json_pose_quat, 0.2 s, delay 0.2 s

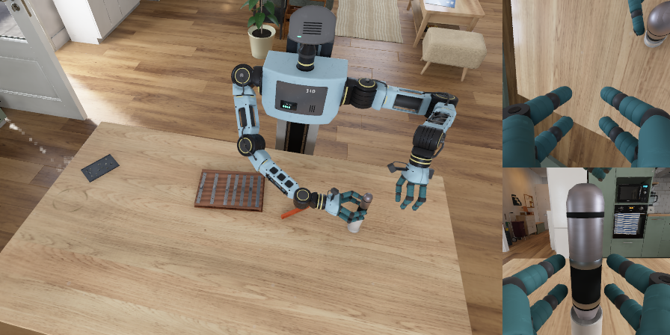R 436 297 145, -2 100 1, 100 2 0, 42, tips 18 -29 131, 19 29 131, -19 28 131, -19 -29 131. L 479 404 286, 47 0 -89, -88 -14 -46, 28, tips 19 22 131, 19 -22 131, -19 -22 131, -19 22 131. Base. Camera 1154 47 1166, -62 -15 -77, -22 97 -1
{"right": {"position": [0.436, 0.297, 0.145], "rotation": [0.507, -0.493, -0.502, -0.498], "gripper": 0.042, "thumb": [0.018, -0.029, 0.131], "index": [0.019, 0.029, 0.131], "middle": [-0.019, 0.028, 0.131], "ring": [-0.019, -0.029, 0.131]}, "left": {"position": [0.479, 0.404, 0.286], "rotation": [0.159, -0.733, 0.637, -0.179], "gripper": 0.028, "thumb": [0.019, 0.022, 0.131], "index": [0.019, -0.022, 0.131], "middle": [-0.019, -0.022, 0.131], "ring": [-0.019, 0.022, 0.131]}, "base": [0.000, 0.000, 0.000]}

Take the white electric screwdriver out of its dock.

{"right": {"gripper": 0.028, "thumb": [0.018, -0.021, 0.131], "index": [0.019, 0.022, 0.131], "middle": [-0.019, 0.021, 0.131], "ring": [-0.019, -0.022, 0.131]}, "left": {"gripper": 0.029, "index": [0.019, -0.023, 0.131], "ring": [-0.019, 0.022, 0.132]}}
